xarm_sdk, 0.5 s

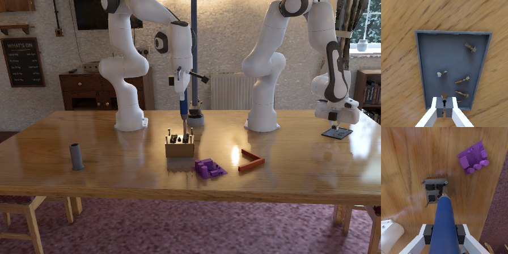R 435 -1 273, -1 0 -100, 100 0 -1, 32. L 152 700 39, 1 0 -100, 62 78 0, 3. Camera 1678 177 585, -93 -12 -34, -11 99 -4
right.set_servo_cartesian([434.9, -1.5, 273.0, -179.2, 0.0, 90.0])
right.set_gripper_position(340)
left.set_servo_cartesian([152.1, 700.2, 38.8, 179.9, 0.3, 141.5])
left.set_gripper_position(30)

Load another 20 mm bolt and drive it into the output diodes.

right.set_servo_cartesian([434.8, -1.2, 266.8, -179.5, 0.0, 90.0])
right.set_gripper_position(0)
left.set_servo_cartesian([193.2, 680.6, 50.0, 185.0, -0.3, 147.0])
left.set_gripper_position(0)
